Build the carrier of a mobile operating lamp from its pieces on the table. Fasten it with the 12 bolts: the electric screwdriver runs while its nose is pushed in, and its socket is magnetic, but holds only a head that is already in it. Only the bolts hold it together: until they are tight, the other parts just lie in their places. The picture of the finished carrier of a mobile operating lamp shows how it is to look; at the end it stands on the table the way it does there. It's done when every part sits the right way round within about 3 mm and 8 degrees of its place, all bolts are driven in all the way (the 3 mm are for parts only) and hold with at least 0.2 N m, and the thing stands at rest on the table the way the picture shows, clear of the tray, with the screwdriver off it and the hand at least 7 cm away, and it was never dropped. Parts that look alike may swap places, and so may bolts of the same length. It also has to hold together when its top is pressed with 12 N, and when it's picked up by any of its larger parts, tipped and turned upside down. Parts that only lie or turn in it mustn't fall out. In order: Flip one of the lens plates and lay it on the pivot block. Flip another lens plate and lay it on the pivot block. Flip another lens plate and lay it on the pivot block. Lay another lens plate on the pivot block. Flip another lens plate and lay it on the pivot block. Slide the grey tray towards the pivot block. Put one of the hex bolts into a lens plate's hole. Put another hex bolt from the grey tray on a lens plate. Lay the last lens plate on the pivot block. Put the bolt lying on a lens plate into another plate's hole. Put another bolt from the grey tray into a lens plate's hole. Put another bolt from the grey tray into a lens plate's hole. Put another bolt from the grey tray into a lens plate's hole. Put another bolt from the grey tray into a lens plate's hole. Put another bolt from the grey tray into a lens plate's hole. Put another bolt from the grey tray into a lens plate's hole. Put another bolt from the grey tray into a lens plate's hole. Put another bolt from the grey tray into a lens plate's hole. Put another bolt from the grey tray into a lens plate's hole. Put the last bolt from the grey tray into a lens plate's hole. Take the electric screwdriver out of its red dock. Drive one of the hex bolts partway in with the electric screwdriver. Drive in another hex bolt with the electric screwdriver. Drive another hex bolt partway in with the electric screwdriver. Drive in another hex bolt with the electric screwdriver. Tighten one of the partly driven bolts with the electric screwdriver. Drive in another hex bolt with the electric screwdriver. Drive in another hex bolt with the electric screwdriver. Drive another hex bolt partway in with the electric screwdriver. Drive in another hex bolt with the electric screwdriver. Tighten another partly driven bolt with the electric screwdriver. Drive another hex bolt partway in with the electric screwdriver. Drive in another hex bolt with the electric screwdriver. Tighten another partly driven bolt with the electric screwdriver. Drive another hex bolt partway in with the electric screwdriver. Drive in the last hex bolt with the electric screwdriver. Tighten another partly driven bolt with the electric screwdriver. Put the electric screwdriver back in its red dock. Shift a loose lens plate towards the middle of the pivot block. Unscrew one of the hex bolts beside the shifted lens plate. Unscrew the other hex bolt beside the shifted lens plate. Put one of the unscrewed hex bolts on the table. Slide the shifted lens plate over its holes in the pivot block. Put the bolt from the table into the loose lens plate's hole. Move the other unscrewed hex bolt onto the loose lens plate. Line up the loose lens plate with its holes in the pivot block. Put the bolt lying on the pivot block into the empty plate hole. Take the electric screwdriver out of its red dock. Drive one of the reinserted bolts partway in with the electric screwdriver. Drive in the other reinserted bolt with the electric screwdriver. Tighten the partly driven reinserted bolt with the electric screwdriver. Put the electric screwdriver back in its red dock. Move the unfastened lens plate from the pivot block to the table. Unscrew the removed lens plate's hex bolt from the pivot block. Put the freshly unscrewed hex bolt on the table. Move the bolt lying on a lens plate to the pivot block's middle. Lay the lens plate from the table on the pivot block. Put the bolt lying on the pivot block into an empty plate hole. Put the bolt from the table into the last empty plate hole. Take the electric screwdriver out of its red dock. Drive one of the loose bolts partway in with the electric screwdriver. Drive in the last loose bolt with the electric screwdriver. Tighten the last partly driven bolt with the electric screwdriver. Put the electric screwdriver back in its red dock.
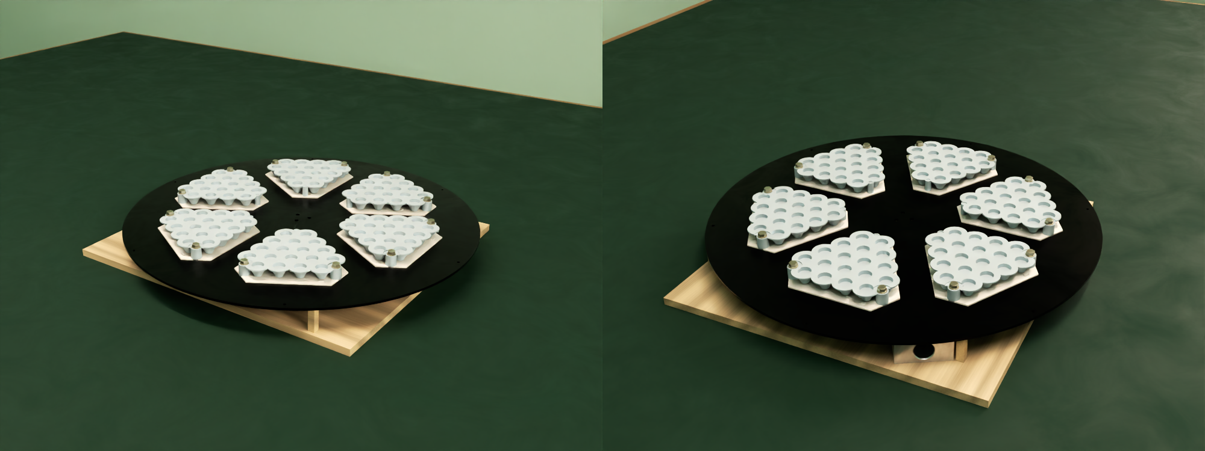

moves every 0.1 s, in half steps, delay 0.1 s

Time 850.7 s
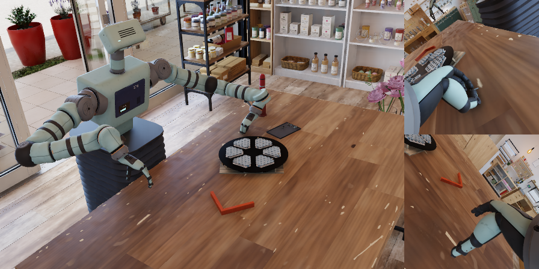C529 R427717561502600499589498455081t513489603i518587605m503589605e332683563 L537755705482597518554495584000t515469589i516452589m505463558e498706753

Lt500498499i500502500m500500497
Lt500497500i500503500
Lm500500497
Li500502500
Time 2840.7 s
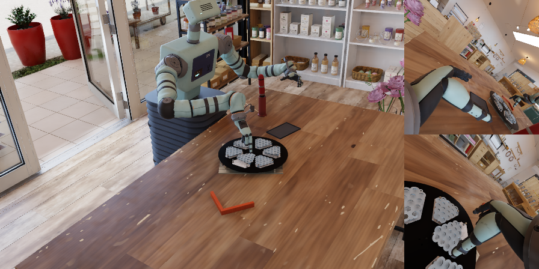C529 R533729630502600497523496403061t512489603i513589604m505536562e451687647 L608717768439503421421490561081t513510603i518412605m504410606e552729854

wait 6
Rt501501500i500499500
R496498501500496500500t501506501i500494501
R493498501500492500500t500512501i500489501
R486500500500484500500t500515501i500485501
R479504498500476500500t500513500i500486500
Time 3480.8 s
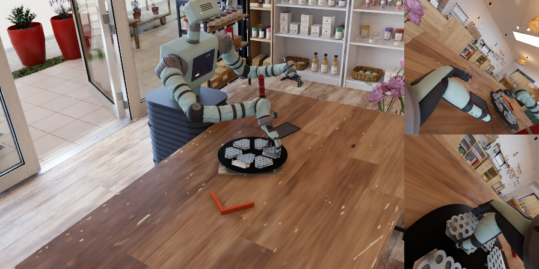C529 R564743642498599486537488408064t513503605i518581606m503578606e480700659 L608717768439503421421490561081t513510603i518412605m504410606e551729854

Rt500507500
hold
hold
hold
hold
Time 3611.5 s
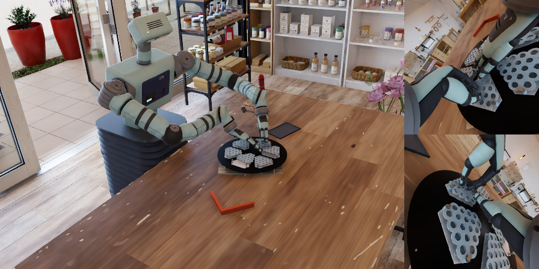C529 R533751657510599490580486442023t547587563i522618585m504628585e455706624 L555741661502600493487508599010t513472604i518449605m503450605e530706758

hold
R503498497
R504498496
R503500497
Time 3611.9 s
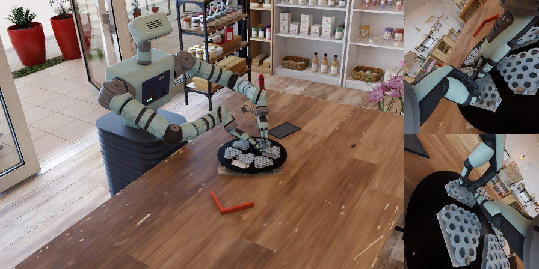C529 R534751657510599490580486442023t547587563i522618585m504628586e455706624 L555741661502600493487508599010t513472604i518449605m503450605e530706758

R503500497m500499501 Lt504508502
R503500497m500501500
hold
R503498500
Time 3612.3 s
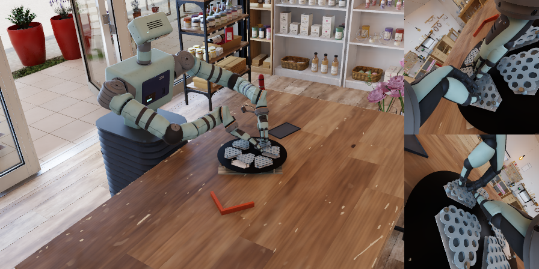C529 R534751657510599490580486442023t547587563i522618585m504628586e455706624 L555741661502600493487508599010t513472604i518449605m503450605e530706758

Rm500499500
R506498500m501498502
Rm501499500
R504498499m501502497
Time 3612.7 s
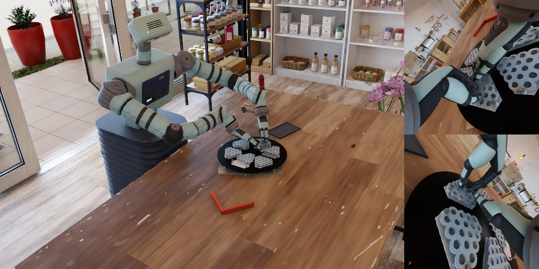C529 R535751657509599490580486441022t547587563i522617586m503626588e456705625 L555741661502600493487508599010t513472604i518449605m503450605e530706758

R504498496i501504495m501503496
R504498496i501505494m501504495
R499498499i501505493m502505495
R499498499i501505492m502505494
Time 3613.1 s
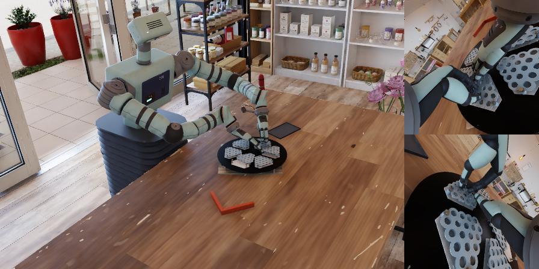C529 R535751657510599490580486441021t547587563i522617586m503626588e456705625 L555741661502600493487508599009t513471604i518449605m503450605e530706758

Ri501505492m502505495
Ri501505492m502505495
Ri501505491
Ri501505491m502505494
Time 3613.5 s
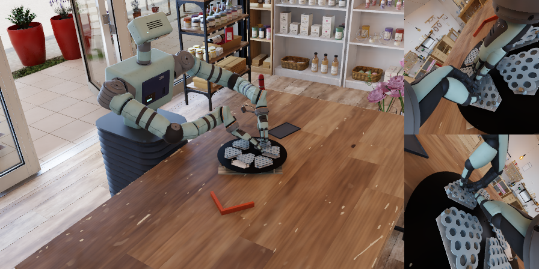C529 R535751657509599490580487441023t547587563i522618585m503628587e455705625 L555741661502600493487508599009t513472604i518449605m503450605e530706758

Ri501505491m502506492 Lt504508501
Ri501507490m502505493
Ri501509488
Ri501507491 Lt504508502
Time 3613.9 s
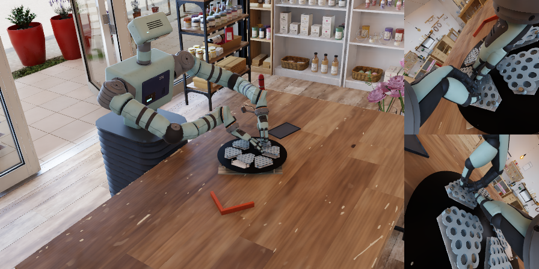C529 R535752657509599490580487441023t547587563i522617582m503629586e455705625 L555741661502600493487508599010t513472603i518449605m503450605e530706758

Ri501509488m502504495
Ri501508491m502504494 L497524500
Ri501510488 Lt504507503
Ri501508492m502504493
Ri501509489m502504494 L496524499
Ri501507492m502504493
Ri501508490m502503494
Rm502504492
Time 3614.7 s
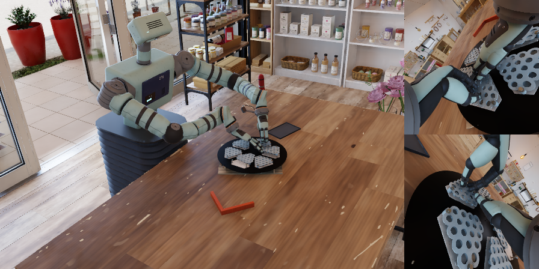C529 R535752657509599490580487441024t547587563i522619582m504629586e455705625 L555741661502600493487508599009t513471604i518449605m503450605e530706757

Rm502503493 L497524500
Ri501508491m502504492
Rm502504491 Lt504508502
Rm501505490
Rm501504494
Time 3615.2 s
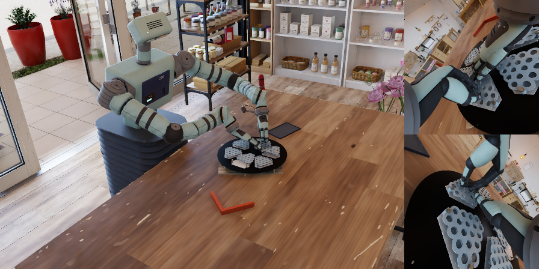C529 R535752657509599491580488441024t547587563i523620582m504628584e455705625 L555741661502600493487508599009t513471604i518449605m503450605e530706758

Ri501507490
Rm502505495 Lt504509502
Rm502505496
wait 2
Rm502504496 Lt503509502
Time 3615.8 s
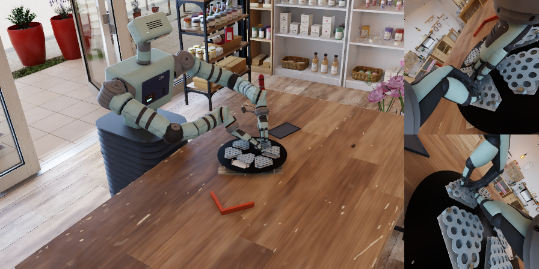C529 R535752657509599491580487441024t547587563i523620582m504629584e455705625 L555741661502600493487508599009t513471604i518449605m503450605e530706758

Ri501508489
hold
Rm502505495
hold
Ri501508488m501503496
Rm501504495
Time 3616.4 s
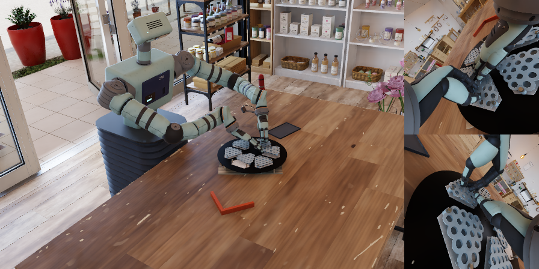C529 R535752657508599491580488441025t547587563i523620582m504629585e455705625 L555741661502600493487508599009t513471604i518449605m503450605e530706758

Ri500507489
Ri500506491m501503496
Ri501508487
Lt502509502
